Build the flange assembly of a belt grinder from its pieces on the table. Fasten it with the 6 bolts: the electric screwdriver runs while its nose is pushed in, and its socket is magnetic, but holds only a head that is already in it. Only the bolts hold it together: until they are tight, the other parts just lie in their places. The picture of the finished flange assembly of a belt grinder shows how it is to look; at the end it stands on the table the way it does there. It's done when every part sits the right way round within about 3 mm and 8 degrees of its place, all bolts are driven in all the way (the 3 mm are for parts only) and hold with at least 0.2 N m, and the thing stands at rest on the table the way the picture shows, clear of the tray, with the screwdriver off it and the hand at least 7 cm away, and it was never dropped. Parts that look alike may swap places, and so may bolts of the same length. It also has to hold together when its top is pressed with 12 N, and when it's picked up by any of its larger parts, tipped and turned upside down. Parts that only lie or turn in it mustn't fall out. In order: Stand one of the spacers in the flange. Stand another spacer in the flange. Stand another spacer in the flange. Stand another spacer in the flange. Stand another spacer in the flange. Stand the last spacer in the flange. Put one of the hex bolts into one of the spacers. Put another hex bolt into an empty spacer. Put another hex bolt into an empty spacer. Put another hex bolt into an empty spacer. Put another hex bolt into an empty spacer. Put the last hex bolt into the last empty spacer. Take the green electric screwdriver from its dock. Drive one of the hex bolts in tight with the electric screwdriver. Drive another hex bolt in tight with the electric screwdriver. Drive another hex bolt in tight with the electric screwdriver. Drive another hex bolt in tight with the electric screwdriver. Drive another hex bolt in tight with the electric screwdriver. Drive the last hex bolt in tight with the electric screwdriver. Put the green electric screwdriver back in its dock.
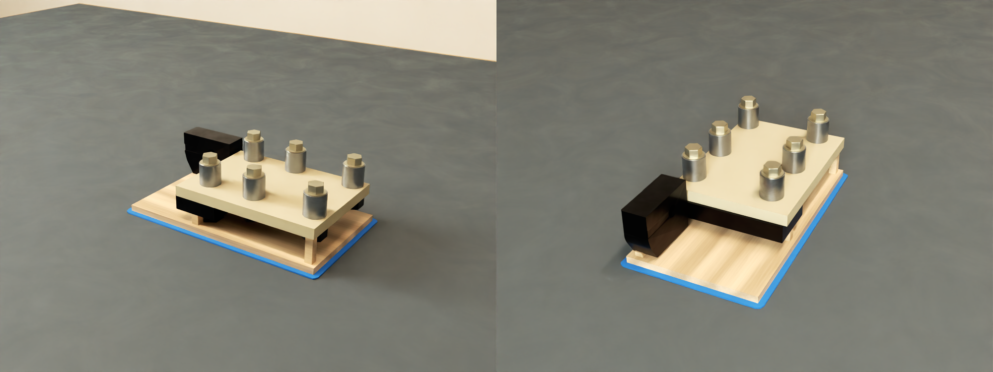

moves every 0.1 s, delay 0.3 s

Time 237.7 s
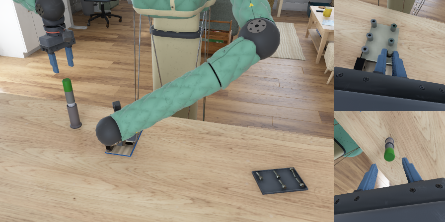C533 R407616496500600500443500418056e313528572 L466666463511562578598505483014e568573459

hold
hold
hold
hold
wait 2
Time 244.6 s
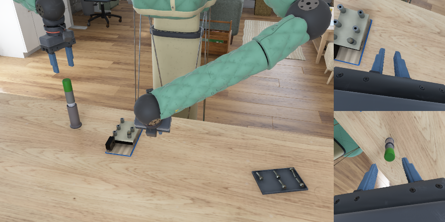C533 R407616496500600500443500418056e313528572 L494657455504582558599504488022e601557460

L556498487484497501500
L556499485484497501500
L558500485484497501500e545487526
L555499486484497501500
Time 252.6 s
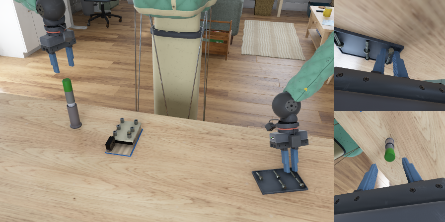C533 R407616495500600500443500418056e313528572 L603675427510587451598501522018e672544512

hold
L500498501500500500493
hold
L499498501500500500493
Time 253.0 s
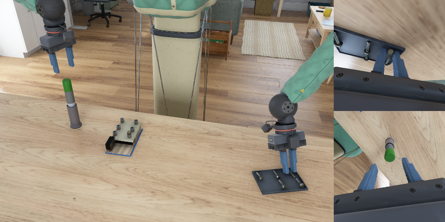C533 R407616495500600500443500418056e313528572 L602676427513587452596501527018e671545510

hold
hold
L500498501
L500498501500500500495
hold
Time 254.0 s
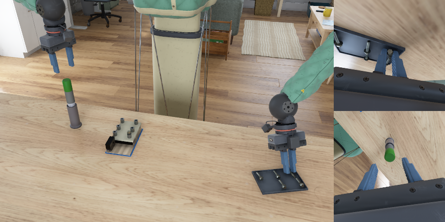C533 R407616495500600500443500418056e313528572 L603676426513587452596501527013e671545510

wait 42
L500495501
L499492502
L494486503502502500500
L488482506504503501500
L478479510506506502500
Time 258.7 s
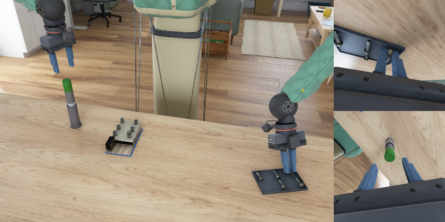C533 R407616495500600500443500418056e313528572 L603675426513587451596501527013e671545511

L469478513509509503500
L461477515511511503500e493491486
L457477516513512503500
L455479517514513502500
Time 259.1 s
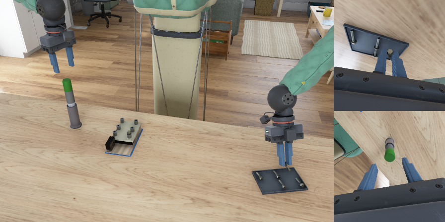C533 R407616495500600500443500418056e313528572 L596668429508590457598502521013e673542512

L453480518514513502500
L454482518514513501500e480497473
L455484519515513501500
L455487518515513500500
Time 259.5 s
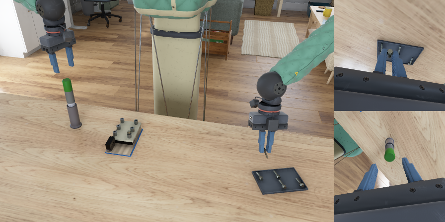C533 R407616495500600500443500418056e313528572 L579660435498596473600503504013e671538507

L455492517514513500500e469504465
L454493518514514499500
L454494519514514498500
L455495520514514497500
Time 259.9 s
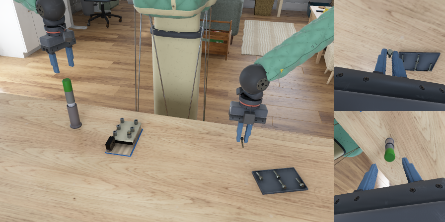C533 R407616495500600500443500418056e313528572 L560654442494600494599505487013e663537498

L455496519514514497500e454507462
L455496516514513497500
L455496514513513496500
L454496515513514495500e443511465
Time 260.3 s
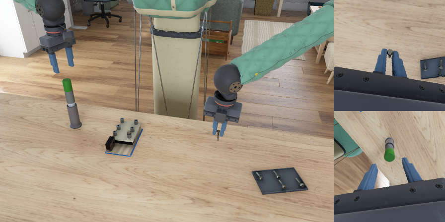C533 R407616495500600500443500418056e313528572 L541653449498599515595507468013e650539484

L454495516512514495500
L455495517512514494500
L456496516512514493500e434511472
L456496515512513493500
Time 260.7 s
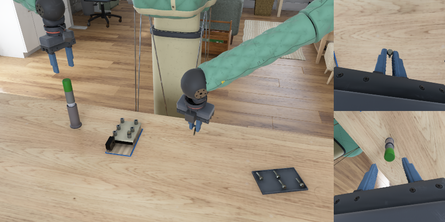C533 R407616495500600500443500418056e313528572 L522652454508594533587509452013e630542469

L455496516512514493500
L457498518511514492500e428514484
L457500519510514491500
L457502519509514491500
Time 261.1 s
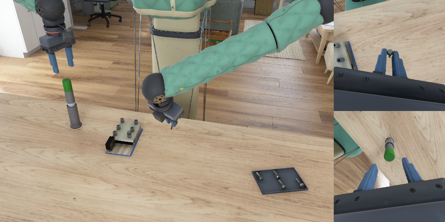C533 R407616495500600500443500418056e313528572 L502651460524586546577511437013e605546458

L459504519509514491500e424518497
L460504517509514491500
L464504514508513492500
L470503512506510493500
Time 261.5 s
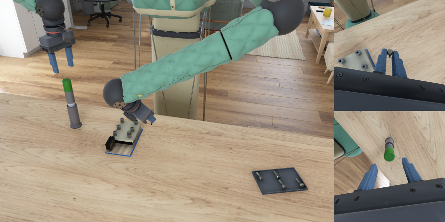C533 R407616496500600500443500418056e313528572 L484652468544574551565513425013e577552453

L479501509504508495500
L489500506502505497500e470505504
L496500504
hold
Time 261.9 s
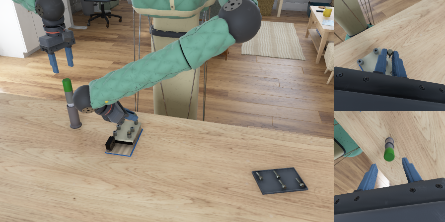C533 R407616495500600500443500418056e313528572 L469654473561562549553515416013e551558454

L501499501500500500500
hold
hold
hold
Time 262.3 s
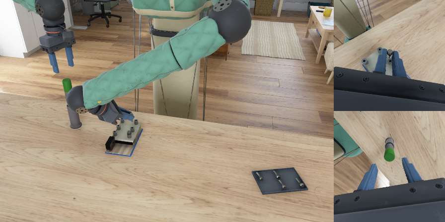C533 R407616496500600500443500418056e313528572 L467654474563561548550515415013e545558454

hold
hold
hold
hold
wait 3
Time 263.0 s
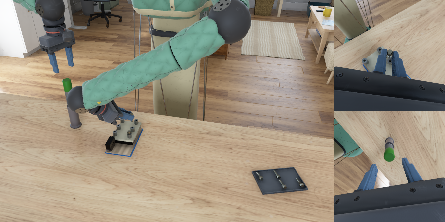C533 R407616496500600500443500418056e313528572 L466655474563561548550515415013e544558454

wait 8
L502500500
L502502500
L501506499501500500500
L500510499
L500511499
L501508499
L501505500
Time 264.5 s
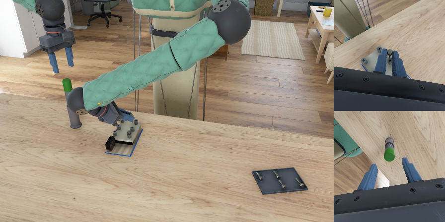C533 R407616496500600500443500418056e313528572 L467656474563560548550515415013e544559454

L501503501
hold
L500500500
hold
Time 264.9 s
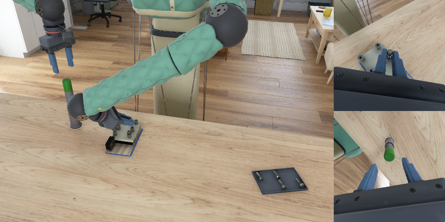C533 R407616495500600500443500418056e313528572 L466660473563560549550516415013e543562455

L502499500
L503499501
L504499502
L502499503
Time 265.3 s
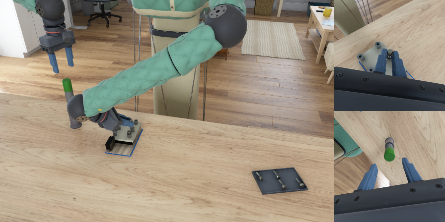C533 R407616496500600500443500418056e313528572 L466661473563560549550516415013e543563456

L501499503
L499499502
L499499500
L500499499
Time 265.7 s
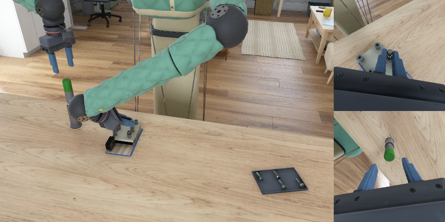C533 R407616496500600500443500418056e313528572 L467661473563560549550516415013e543563456

L502499499
L503499500
L504499501
L503499502
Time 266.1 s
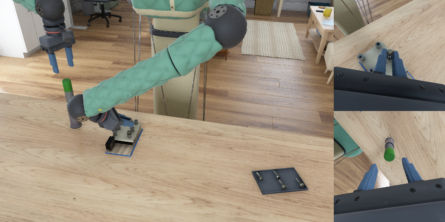C533 R407616496500600500443500418056e313528572 L466661473563560549550516415013e543563456

L501499502
hold
hold
hold
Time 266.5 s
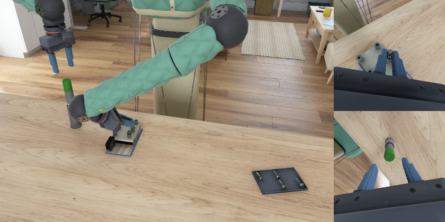C533 R407616496500600500443500418056e313528572 L467661473563560549550516415013e543563456

hold
hold
hold
L501500501
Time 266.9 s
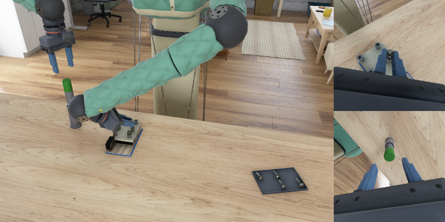C533 R407616496500600500443500418056e313528572 L467661474563560549550516415013e543563456

L500502501
L500503501
L501504502
L501504501
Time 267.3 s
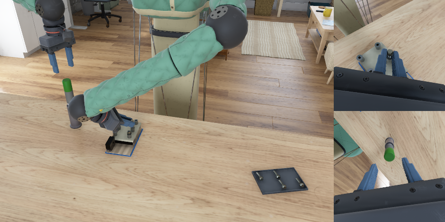C533 R407616496500600500443500418056e313528572 L467662474563560549550516415013e543563456

L501504501
L500503500e490503503
L500503501
hold
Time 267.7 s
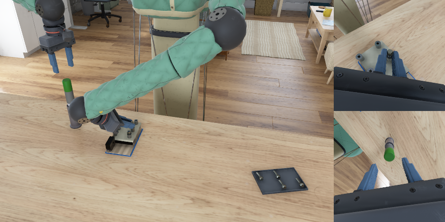C533 R407616496500600500443500418056e313528572 L467664474563560549550516415013e543565456

hold
L501498501
hold
hold
